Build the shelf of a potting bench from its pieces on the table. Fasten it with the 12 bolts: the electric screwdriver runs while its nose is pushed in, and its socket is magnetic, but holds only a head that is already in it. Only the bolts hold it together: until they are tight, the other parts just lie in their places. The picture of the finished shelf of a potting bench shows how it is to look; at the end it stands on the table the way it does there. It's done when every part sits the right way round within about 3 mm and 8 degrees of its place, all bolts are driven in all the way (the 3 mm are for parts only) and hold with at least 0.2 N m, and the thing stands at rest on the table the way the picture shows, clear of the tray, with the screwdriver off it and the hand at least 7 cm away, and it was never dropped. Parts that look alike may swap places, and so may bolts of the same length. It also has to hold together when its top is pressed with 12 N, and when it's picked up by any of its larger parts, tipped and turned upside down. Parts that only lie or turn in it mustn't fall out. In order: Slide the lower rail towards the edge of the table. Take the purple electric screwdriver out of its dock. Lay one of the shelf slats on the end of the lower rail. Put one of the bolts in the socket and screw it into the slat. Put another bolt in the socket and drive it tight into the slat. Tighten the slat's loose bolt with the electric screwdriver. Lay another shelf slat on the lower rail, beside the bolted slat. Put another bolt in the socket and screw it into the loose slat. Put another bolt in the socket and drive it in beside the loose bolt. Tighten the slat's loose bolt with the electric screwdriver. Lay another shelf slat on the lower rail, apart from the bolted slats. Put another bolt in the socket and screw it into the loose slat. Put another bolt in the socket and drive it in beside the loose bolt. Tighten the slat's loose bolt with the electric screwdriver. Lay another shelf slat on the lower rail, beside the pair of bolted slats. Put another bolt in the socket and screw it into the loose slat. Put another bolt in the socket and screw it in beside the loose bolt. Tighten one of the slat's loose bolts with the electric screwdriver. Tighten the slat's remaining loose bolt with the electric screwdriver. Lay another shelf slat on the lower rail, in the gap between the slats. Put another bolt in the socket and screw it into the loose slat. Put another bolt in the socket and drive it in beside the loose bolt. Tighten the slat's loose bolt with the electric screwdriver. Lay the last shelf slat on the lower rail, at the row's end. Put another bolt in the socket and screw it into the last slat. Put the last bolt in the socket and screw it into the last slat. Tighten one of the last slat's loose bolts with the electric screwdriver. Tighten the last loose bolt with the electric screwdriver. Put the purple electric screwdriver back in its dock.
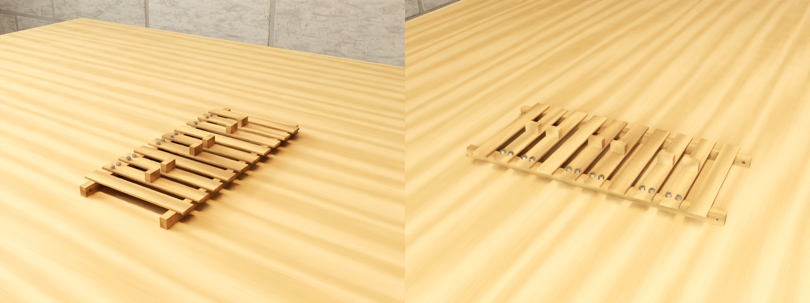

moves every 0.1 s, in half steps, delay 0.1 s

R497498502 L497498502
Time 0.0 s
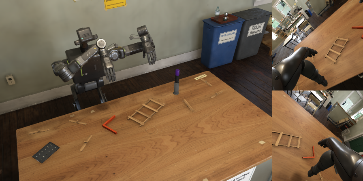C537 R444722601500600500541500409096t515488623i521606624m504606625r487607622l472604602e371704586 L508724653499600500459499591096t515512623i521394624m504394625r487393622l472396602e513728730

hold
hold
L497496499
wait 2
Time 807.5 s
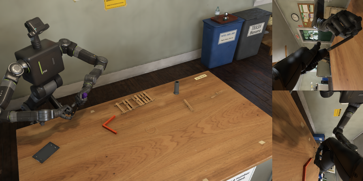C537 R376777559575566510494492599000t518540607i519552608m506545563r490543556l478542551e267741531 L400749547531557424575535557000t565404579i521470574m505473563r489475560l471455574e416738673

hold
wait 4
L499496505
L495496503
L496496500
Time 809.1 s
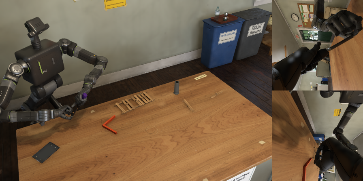C537 R376777559575566510494492599000t518540607i519552608m506545563r490543556l478542551e267741531 L400749547531557424575535556000t565404579i521470574m505473563r489475560l471455574e416737672

L496496505
L494496501
L495496499
L496498498
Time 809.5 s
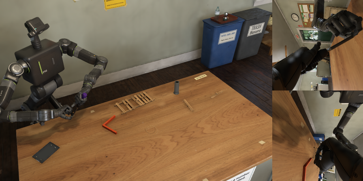C537 R376777559575566510494492599000t518540607i519552608m506545563r490543556l478542551e267741531 L400749547531557424575535557000t565404579i521470574m505473563r489475560l471455574e416738673

L499498498
L502500499
L503500501
L504500502
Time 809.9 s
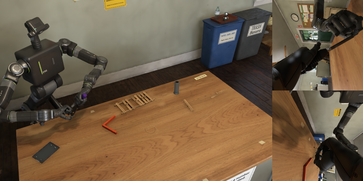C537 R376777559575566510494492599000t518540607i519552608m506545563r490543556l478542551e267741531 L400749546531557424575535556000t565404579i521470574m505473563r489475560l471455574e416737672

L501498506
L501496509
hold
L499494505
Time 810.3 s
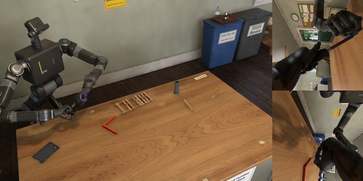C537 R376777559575566510494492599000t518540607i519552608m506545563r490543556l478542551e267741531 L400749547531557424575535556000t565404579i521470574m505473563r489475560l471455574e416737672

L497496502
hold
L496496500
hold
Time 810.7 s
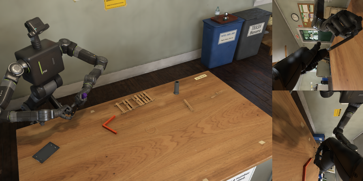C537 R376777559575566510494492599000t518540607i519552608m506545563r490543556l478542551e267741531 L400749547531557424575535557000t565404579i521470574m505473563r489475560l471455574e416738672

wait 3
Ri504482484
hold
hold
R501498502500498500500t501515492 L499498503500502500500
R501496502503492501500 L499500503496508500500
R501496502507486500500 L500498500492512502500
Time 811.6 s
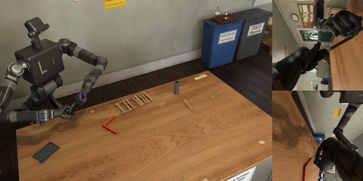C537 R376777559575566511493491599000t518540607i519552608m506545563r490543556l478542551e267741531 L400749546531557424575535556000t565404579i521470574m505473563r489475560l471455574e416737672

R503496501512480497500e528510500 L499498498488518503500
R503496501515476498500 L494494497485524502500
R502496499517472497500 L492494498482526501500
R502494499517472497500 L490492499482526501500
